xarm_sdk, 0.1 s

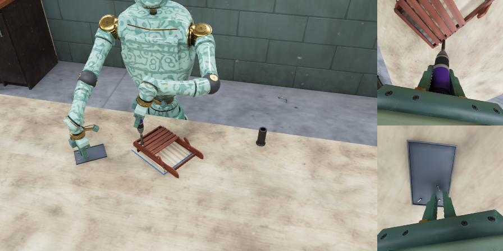R 615 -220 35, 0 -1 -100, 61 79 -1, 14. L 532 40 213, 3 -34 -94, 100 8 0, 32. Base. Camera 1659 533 1214, -74 -17 -65, -22 98 0
right.set_servo_cartesian([615.5, -219.9, 34.8, -179.7, 0.1, 142.3])
right.set_gripper_position(107)
left.set_servo_cartesian([531.7, 40.3, 213.3, -179.9, 20.1, 94.8])
left.set_gripper_position(246)
base.move(0.0, 0.0, 0.0)

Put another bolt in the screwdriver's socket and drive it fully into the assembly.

right.set_servo_cartesian([613.5, -217.5, 28.1, -179.6, 0.1, 149.8])
right.set_gripper_position(76)
left.set_servo_cartesian([531.6, 40.5, 214.2, -179.9, 20.1, 94.8])
left.set_gripper_position(4)
